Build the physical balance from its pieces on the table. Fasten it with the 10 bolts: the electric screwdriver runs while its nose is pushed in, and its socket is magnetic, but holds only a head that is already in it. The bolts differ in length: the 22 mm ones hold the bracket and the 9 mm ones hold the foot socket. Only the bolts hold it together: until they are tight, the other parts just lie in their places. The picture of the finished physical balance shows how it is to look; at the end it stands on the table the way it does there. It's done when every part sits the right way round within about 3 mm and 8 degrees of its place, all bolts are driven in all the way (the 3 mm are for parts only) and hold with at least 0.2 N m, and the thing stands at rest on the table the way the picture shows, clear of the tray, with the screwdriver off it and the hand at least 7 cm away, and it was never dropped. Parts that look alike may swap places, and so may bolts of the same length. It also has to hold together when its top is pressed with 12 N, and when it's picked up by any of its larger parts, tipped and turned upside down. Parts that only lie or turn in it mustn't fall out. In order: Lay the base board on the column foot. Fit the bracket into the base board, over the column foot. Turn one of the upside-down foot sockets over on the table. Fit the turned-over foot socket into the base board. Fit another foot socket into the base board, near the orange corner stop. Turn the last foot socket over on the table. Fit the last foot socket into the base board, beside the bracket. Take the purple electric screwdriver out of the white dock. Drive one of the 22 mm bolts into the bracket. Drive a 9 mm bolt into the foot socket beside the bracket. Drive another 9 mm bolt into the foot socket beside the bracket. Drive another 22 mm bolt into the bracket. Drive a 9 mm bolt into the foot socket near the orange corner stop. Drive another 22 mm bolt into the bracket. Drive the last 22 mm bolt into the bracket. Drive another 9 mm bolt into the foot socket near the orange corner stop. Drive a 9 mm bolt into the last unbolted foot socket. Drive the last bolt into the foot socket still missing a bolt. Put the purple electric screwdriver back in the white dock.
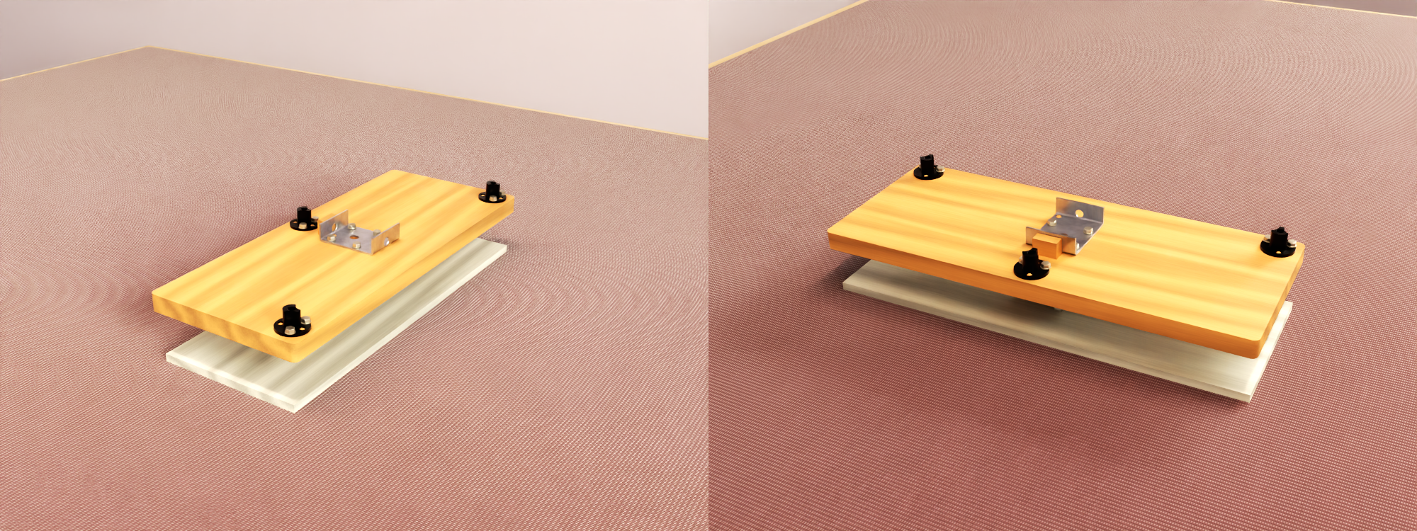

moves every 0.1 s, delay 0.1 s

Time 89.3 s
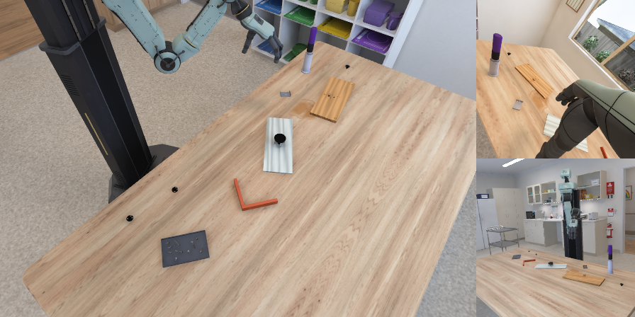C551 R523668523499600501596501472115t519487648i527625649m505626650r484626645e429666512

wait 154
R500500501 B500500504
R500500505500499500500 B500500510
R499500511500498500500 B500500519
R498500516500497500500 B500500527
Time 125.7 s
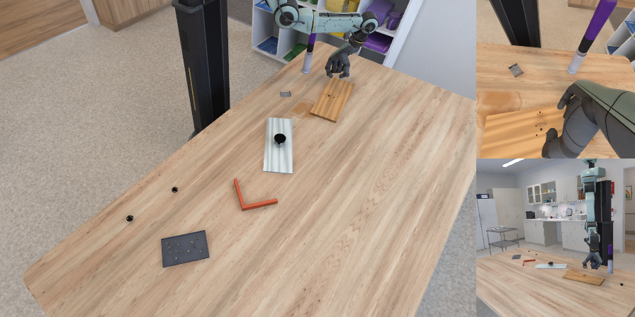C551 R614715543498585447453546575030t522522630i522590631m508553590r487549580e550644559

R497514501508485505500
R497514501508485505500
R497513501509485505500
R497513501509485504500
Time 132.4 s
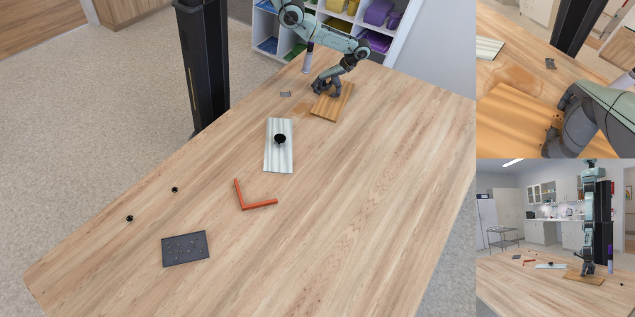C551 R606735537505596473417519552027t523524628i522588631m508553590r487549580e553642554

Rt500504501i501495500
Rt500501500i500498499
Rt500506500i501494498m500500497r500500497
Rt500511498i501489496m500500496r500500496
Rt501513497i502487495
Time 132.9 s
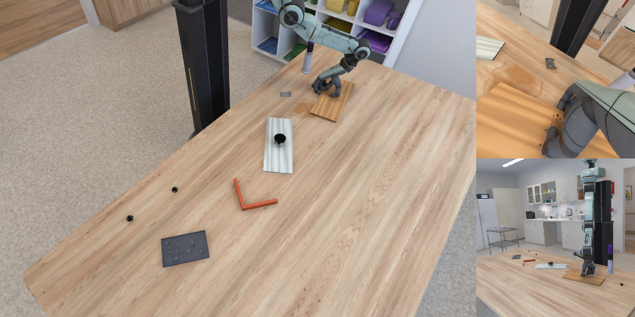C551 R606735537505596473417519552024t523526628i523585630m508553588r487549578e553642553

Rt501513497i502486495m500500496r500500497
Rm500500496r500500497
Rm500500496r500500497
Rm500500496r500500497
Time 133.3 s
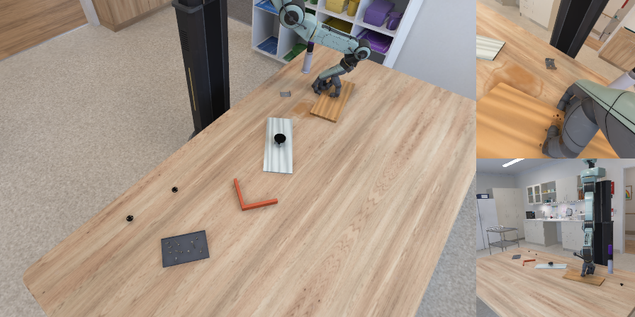C551 R606735537504596473417519552023t523527628i522585630m508553583r487549574e554641553

Rm500500496r500501497
R499501500r500501497
R498497500m500500497r500501497
R498492500m500501497r500501497
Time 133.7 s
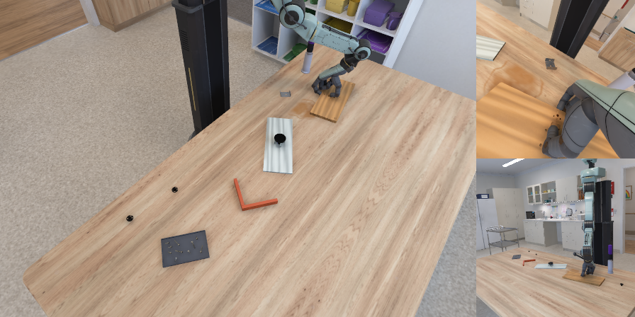C551 R606735537504596473417518552023t523527628i522585631m508553578r487550570e553642553

R499488500
R500487500r500502499
R500487501
R500489501t500512497
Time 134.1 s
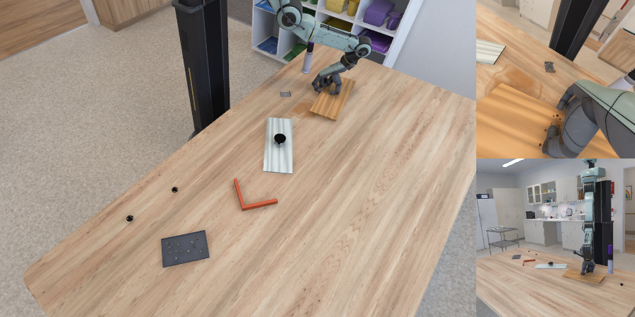C551 R605730537504596473417518553023t523527628i522585631m508554576r487551568e550644554

R500494500
hold
hold
hold
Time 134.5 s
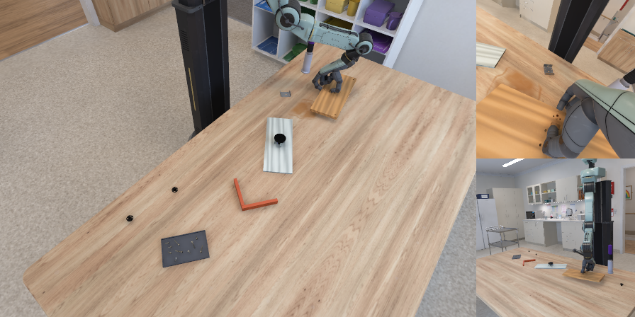C551 R605728537504596473417518553023t522527628i522585631m508554576r487552568e550644554

hold
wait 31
R499498497499503499500
R497496489499510499500
R494494483500516500500
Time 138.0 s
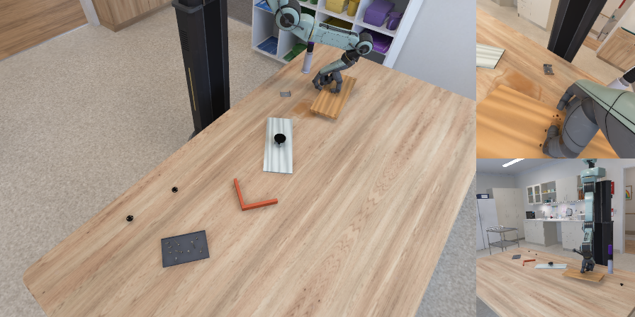C551 R604727535503596472421519558023t522527628i522585631m508554576r487552568e549644553

R493493480501518500500
R493493480500519500500
R493493480499519500500
R494493480499519500500
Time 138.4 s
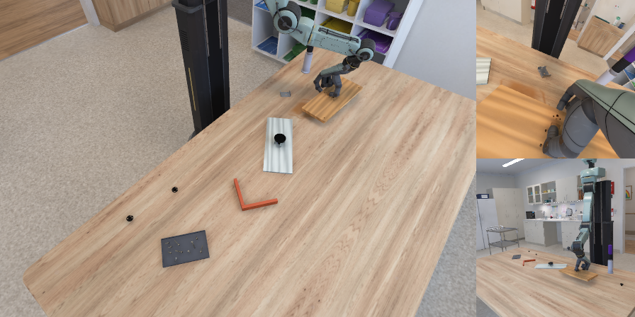C551 R601725526494596473440518578023t522527628i522585631m508554576r487552568e548644546

R494494481500519499500
R493494481500518499500
R492494481500518500500
R492493481499519500500
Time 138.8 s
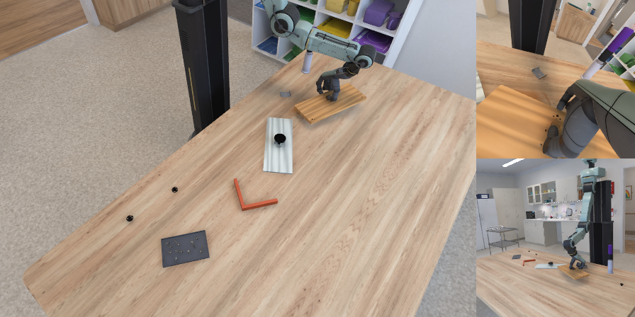C551 R598722518487596477465518592023t522527629i522585631m508554576r487552568e545644540

R493493481499519500500
R493493481500519500500
R494494480499518500500
R493494479499518500500
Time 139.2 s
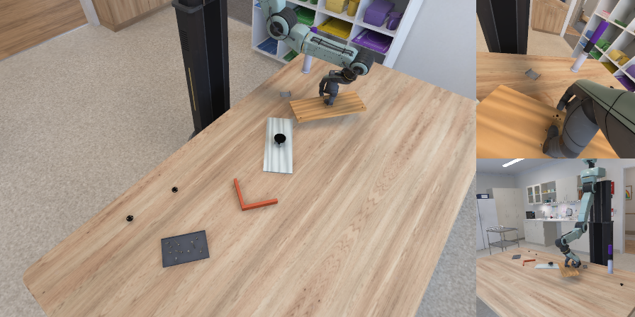C551 R595719509481596481493518598023t522527629i522585631m508554576r487552568e542645535

R493493480500519500500
R493493480499519500500
R492493480499519500500
R492493480499518500500
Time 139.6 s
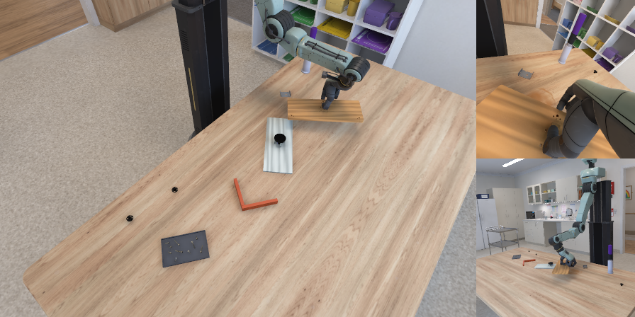C551 R591717500476596488522518596023t522527629i522585631m508554576r487552568e537645530

R493492480499518500500
R494493480500519500500
R493493480500519500500
R492494480499518500500
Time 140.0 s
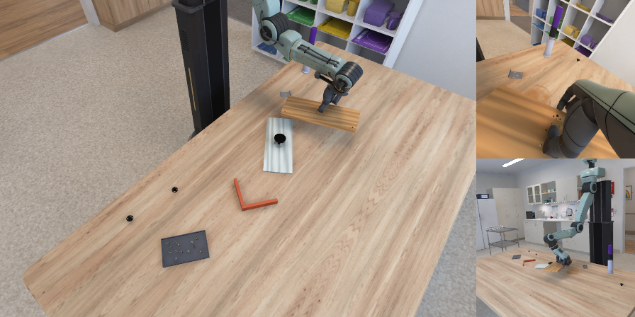C551 R588714492473596496549517586023t522527629i522585631m508554576r487552568e533645526

R492497480499519500500
R492500480500519500500
R493500480500518500500
R493500480499518500500
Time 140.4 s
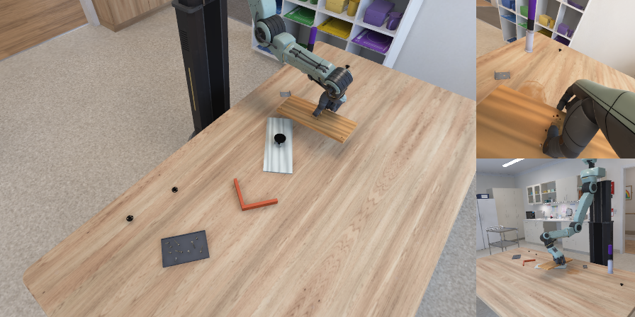C551 R585714483473596504571517568023t522527629i522585631m508554576r487552568e529646523

R492499480499519500500
R491498481499519501500
R492498480499518501500
R492499480500518500500
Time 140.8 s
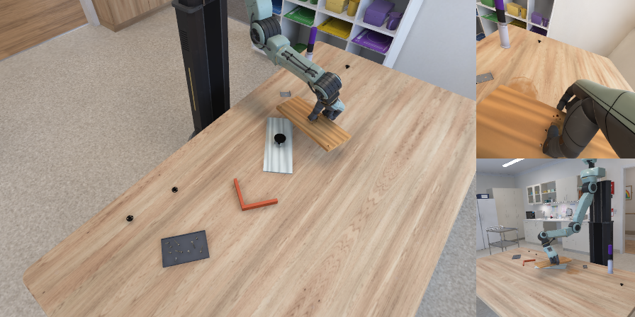C551 R582713474475596511588518545023t522527629i522585631m508554576r487552568e525646522

R492498480500519500500
R492498481499519500500
R493498481499518500500
R492499480500519500500
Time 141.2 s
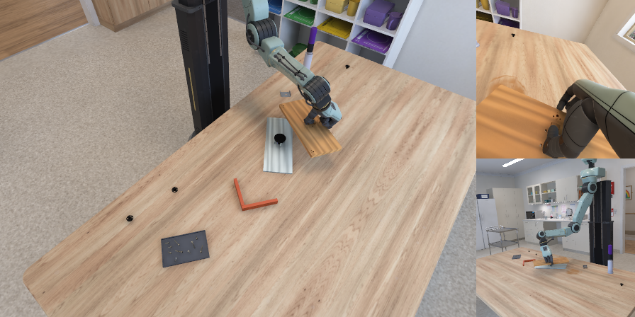C551 R579713466480596518597517518023t522527629i522585631m508554576r487552568e521647521

R491502479500519501500
R491505480499518501500
R492507482499517500500
R493507486500513500500
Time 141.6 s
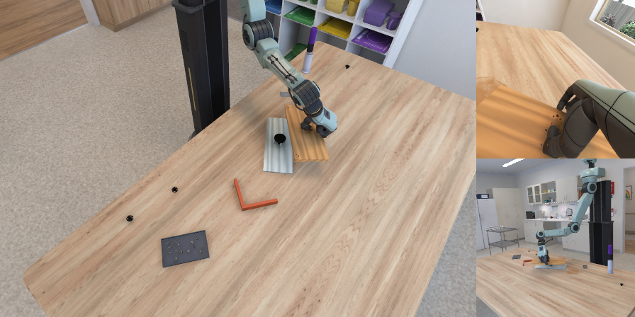C551 R575716457486596524598517490023t522527629i522585631m508554576r487552568e517647520

R496504493500506501500
R499501498499502501500
hold
hold
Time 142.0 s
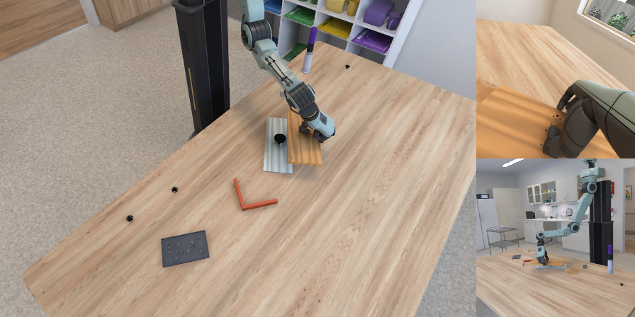C551 R574717455487596524597518483023t522527629i522585631m508554576r487552568e517647520

hold
R500499501
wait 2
R500499500501500501500
hold
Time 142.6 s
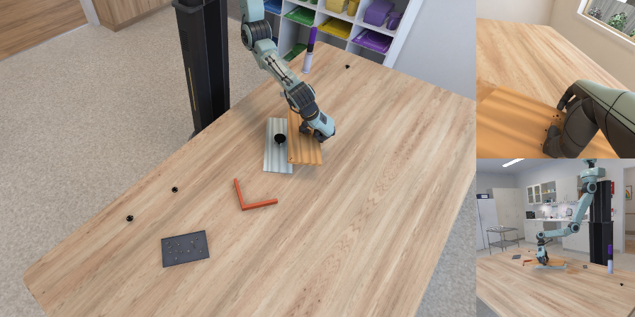C551 R574717455487596524597518484023t522527629i522585631m508554576r487552568e517647520

hold
Rt501512496
hold
hold
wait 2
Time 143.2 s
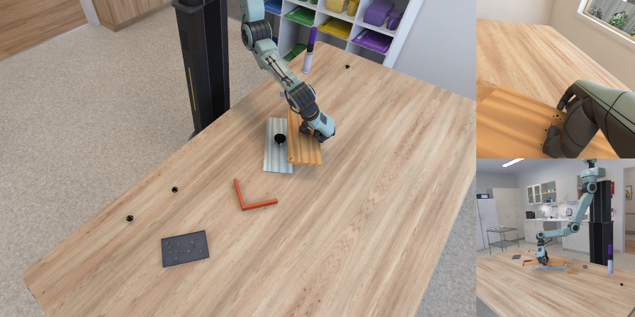C551 R574717455486596525597518484023t522527629i522585631m508554576r487552568e517647520

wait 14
Rt501512497
hold
hold
hold
hold
hold
hold
hold
hold
hold
hold
hold
R497499501
R489500503
R480501504501500500500
R476501505
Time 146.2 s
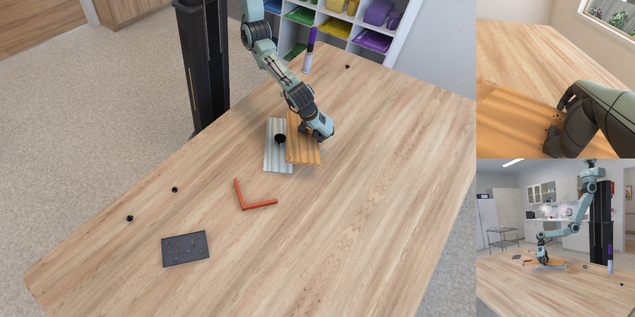C551 R571717456486596525597518484023t522527629i522585631m508554576r487552568e515649522

R476501505
R476502505
R477502505501500501500
R478502504
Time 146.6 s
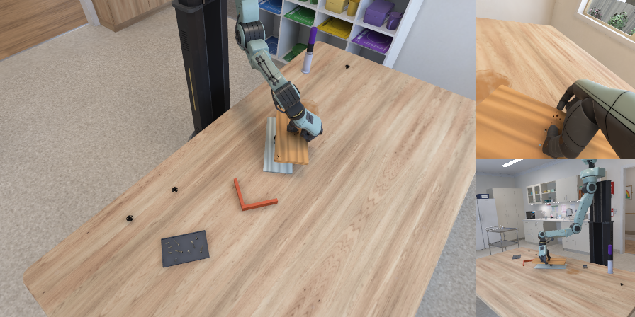C551 R560718458487596525597518484023t522527629i522585631m508554576r487552568e510651526

R481503503
R488506502501500500500
R495507502
R499504500
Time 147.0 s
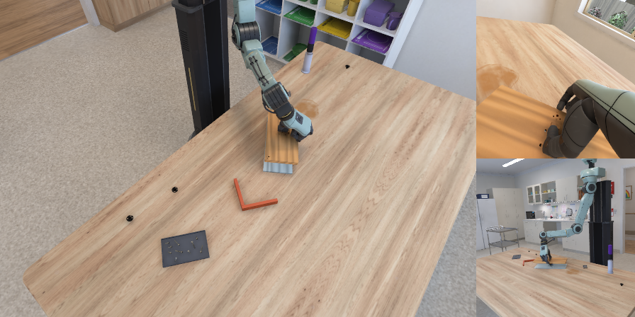C551 R554721459488596526597517484023t522527629i522585631m508554576r487552568e508652527

R500501500
hold
hold
hold
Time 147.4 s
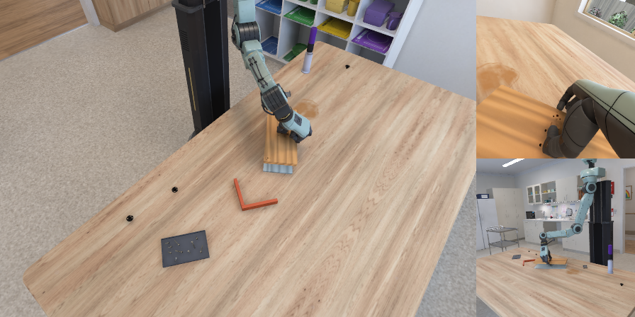C551 R553722459487596526597517484023t522527629i522585631m508554576r487552568e508652527

hold
hold
hold
hold
hold
hold
hold
hold
hold
hold
hold
hold
hold
hold
hold
hold
hold
hold
hold
hold
hold
Rt501512496
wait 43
Rt500512496
hold
hold
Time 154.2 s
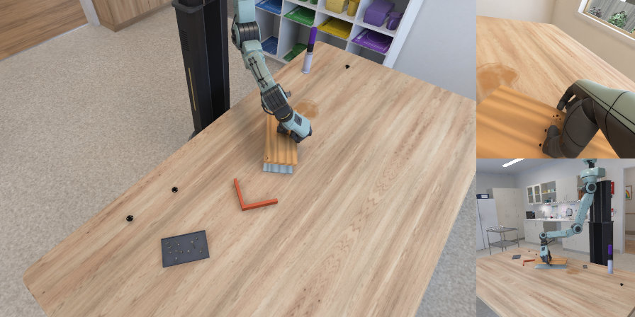C551 R554722459487596526597517484023t522528628i522585631m508554576r487552568e508652527

hold
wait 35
R499502499501499501500
R498505499
R498505499
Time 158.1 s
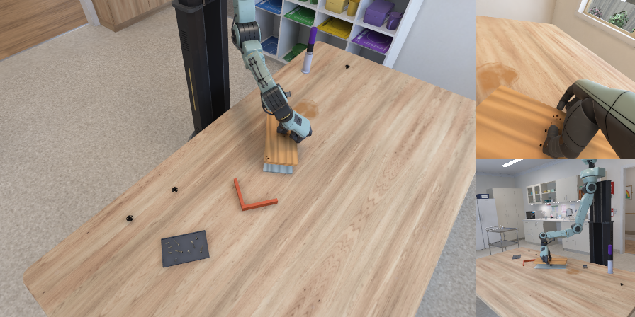C551 R553723459487595527597518485023t522528628i522585631m508554576r487552568e508651526

R500504499
R500502500
R500501500
R499500500t501512497
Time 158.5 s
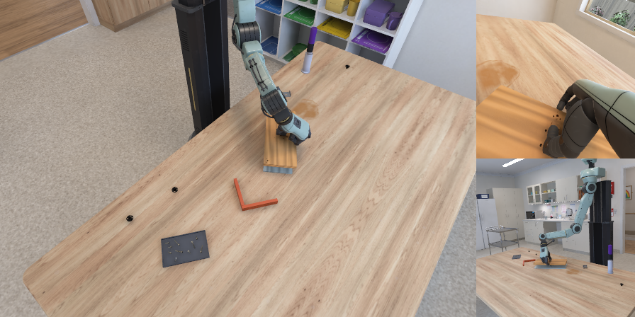C551 R553724459486595527597518485023t522528628i522585631m508554576r487552568e508651525

R499499500
R499499500
R500499499
R501499499
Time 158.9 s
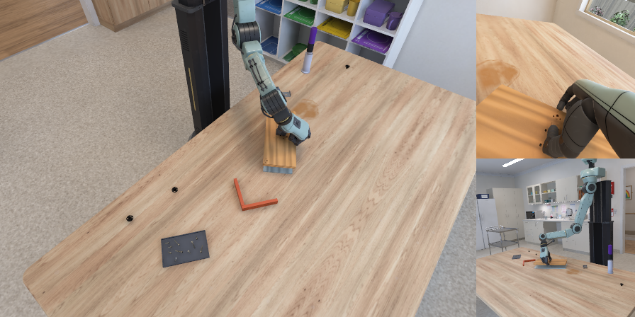C551 R553725459487595527597518485023t523528629i522586631m508554576r487552568e508651525

R502499500
hold
R502499501
R501499502
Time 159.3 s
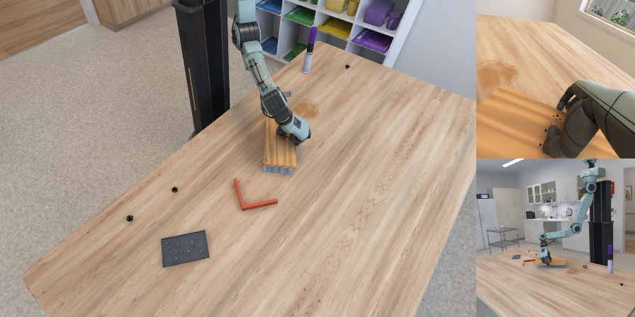C551 R553725459486595527597518485023t523528629i522585631m508554576r487552568e508651525

R500499502
R498499502
R498499501
R498500499
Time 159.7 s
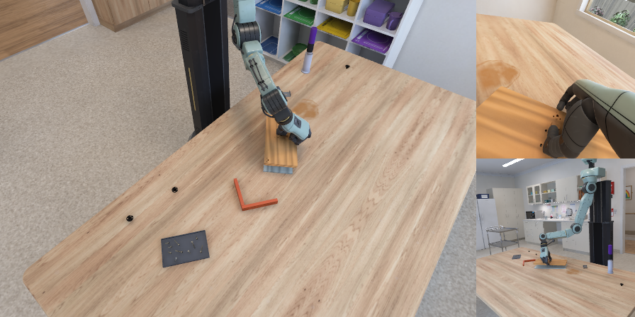C551 R553724460486595527597518485023t522528629i522585631m508554576r487552568e508651526

R499500499500499500500
R500499500500497500500
R501499501
R501499500500500501500
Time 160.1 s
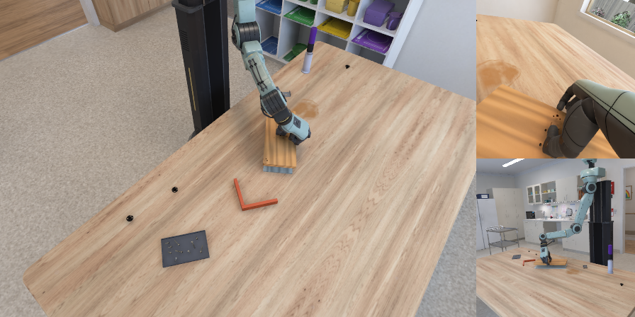C551 R553724459486595526598518487023t523528629i522585631m508554576r487552568e508651525

R501499499500503501500
R500499498500504500500
R500499499500503500500
R501499500500500500500
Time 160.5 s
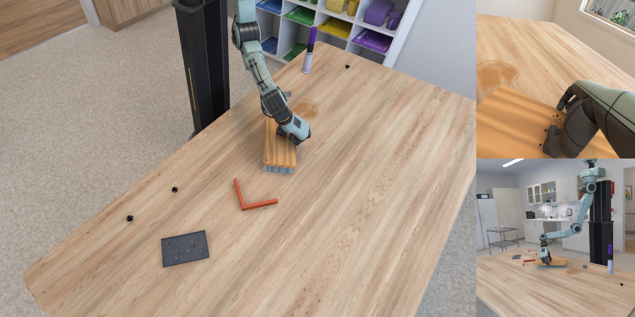C551 R553724459487595527597518483023t523528629i522585631m508554576r487552568e508651526

R501499501500498500500
hold
R500499500500499501500
R500499500
